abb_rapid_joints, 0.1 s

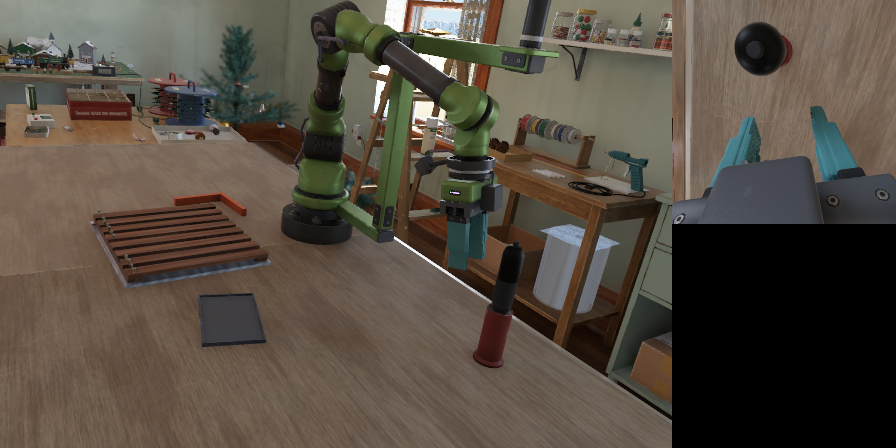R joints -55 35 46 88 -44 70 -25, 5 491 156, -6 15 -99, 93 37 0, 50. Camera 584 1042 476, -49 -80 -36, -87 48 11
MoveAbsJ [-55.4,34.7,46.5,88.0,-44.4,69.6,-25.1], vmax, fine, tool0;
g_MoveTo 50.1;

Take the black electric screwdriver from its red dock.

MoveAbsJ [-54.7,35.8,48.6,87.5,-46.3,70.0,-24.4], vmax, fine, tool0;
